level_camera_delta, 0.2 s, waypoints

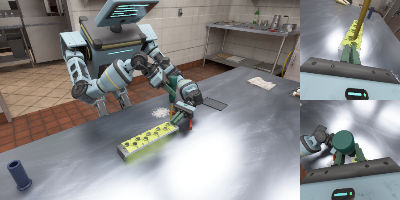R 107 372 729, 73 69 -5, -6 0 -100, 29. L 122 547 739, -66 29 -69, -72 1 69, 7. Base. Camera 601, 0 49 87, 100 0 0

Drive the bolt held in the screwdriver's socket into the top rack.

R476501497500500500471 L500504500501500500501
